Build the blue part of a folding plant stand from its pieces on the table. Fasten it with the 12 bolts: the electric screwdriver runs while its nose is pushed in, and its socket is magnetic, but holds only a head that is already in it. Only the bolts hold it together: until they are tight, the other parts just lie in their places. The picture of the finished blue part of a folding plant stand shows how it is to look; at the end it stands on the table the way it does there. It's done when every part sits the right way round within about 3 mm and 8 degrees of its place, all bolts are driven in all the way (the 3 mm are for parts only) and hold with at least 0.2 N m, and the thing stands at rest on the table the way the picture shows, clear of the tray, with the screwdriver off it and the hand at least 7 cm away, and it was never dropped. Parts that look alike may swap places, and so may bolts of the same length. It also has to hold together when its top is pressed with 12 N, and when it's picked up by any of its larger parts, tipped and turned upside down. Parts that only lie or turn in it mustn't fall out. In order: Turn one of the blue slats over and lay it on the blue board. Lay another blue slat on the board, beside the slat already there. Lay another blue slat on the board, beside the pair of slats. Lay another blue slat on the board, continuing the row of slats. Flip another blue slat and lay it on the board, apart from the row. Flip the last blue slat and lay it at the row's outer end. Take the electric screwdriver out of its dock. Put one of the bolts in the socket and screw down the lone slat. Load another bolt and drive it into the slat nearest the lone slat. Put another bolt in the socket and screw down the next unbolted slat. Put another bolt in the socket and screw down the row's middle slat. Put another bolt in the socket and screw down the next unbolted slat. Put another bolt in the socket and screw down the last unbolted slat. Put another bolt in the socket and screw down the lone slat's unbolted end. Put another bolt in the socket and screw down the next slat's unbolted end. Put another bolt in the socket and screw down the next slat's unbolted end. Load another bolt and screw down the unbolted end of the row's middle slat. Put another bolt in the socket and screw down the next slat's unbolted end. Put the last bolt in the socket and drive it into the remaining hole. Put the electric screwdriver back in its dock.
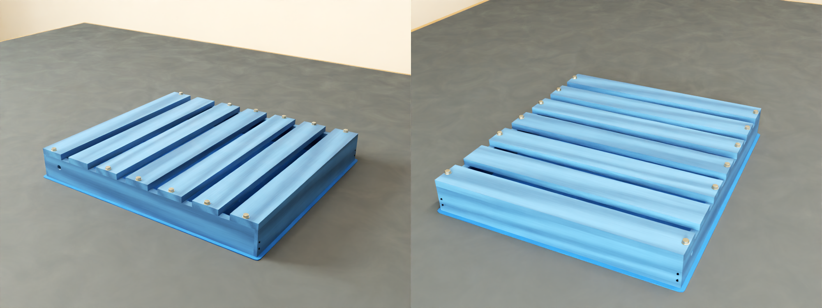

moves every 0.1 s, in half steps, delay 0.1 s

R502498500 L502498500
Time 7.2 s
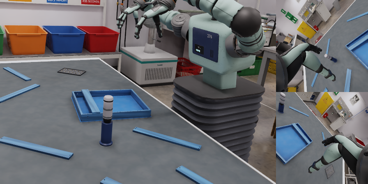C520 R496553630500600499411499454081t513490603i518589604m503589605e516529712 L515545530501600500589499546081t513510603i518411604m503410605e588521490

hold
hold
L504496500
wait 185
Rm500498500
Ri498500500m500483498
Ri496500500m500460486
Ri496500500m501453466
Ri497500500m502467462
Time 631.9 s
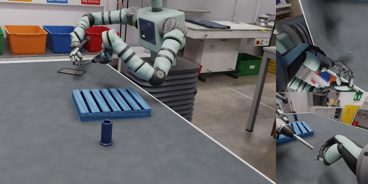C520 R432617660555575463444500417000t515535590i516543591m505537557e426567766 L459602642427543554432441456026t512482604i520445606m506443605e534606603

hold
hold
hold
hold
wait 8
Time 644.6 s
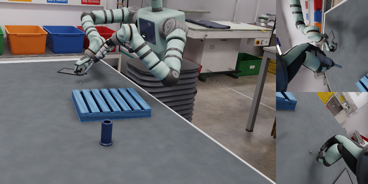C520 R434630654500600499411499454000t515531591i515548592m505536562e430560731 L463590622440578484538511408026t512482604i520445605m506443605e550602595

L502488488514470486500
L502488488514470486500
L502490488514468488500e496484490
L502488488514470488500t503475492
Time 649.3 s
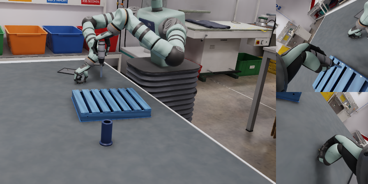C520 R434641652499600499411499454000t515534591i516545592m505536562e432568729 L465584605501600500600499503026t513482604i521445605m506443605e549574582

Ri500498498m500500497
Rt500502499i500497499
R502498504m500500497
R502496504 L502494504500502502500
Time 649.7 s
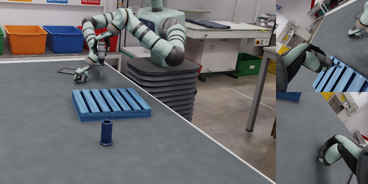C520 R434641652500600499411499454000t515534590i516545591m506537559e432568729 L465584605501600500600499503026t513482604i521445605m506443605e549574582

R502494504 L502496508502504504500
R502486502 L502498512502510506500
R502478502498500500500 L504500516504516510500i497514495
R504476504494500498500 L506500520506522516500
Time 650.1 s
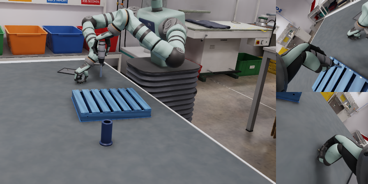C520 R434639652500600499411499454000t514534590i516544592m506537558e432567730 L465584606497600501600503497026t513482604i521445605m506443605e551577583

R508476504490500494500 L508502524506526518500e510556518
R510478504484498490500 L508502528506528518500
R514482504476496486500e488502536 L506504528506530520500
R516484504472496484500 L506504526506530520500
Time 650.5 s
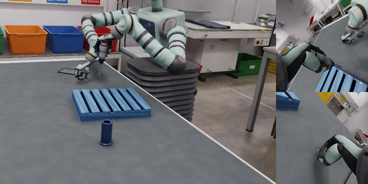C520 R436635652505599489412499453000t514534590i516544592m506537558e429566736 L466585611484598508596517477026t513482604i520445605m506443605e554589587

R518486506470496482500 L508502526506528520500
R518490506470496482500 L506502524506528520500
R518490504468496484500t501503499 L506504524506530520500
R518490504468496484500 L506504526506530520500
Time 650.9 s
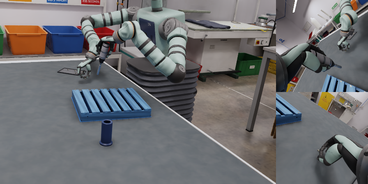C520 R440632652519593467413500450000t514534590i516544592m506537558e428571747 L467587617471594517584533458026t513482604i520445605m506443605e555599593

R518490506470496482500 L506504526506528520500
R518490504470496482500e504530544 L506504524506528518500i498513496e488536530
R518490504468496482500 L506504524506528518500
R520490504468496482500 L506504526506530520500
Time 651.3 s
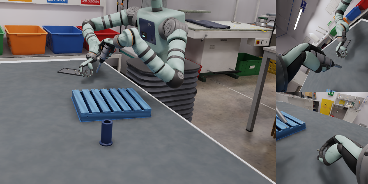C520 R445630652532579448415500448000t515534590i516544592m506537557e429579757 L468588622463588529567547443026t513482604i520445605m506443605e554607600

R520492502468496484500 L506504524506530520500
R520492502468496484500t500502499 L506504524506528518500
R518492502468496482500 L504506524504528518500
R518494502470496482500 L502508524504526518500
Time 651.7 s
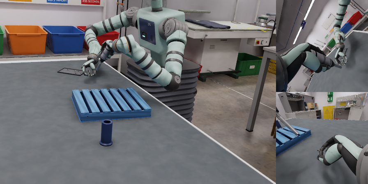C520 R450628652544557431417498445000t515534590i516544592m506537557e434590765 L469590628457579543542560432026t513482604i520445605m506443605e551612604

R516494502472496486500 L498512524504520514500
R514494502478498488500 L494514524502512508500
R510496502486498492500 L490516522502506504500
R506496502492498496500 L492516516
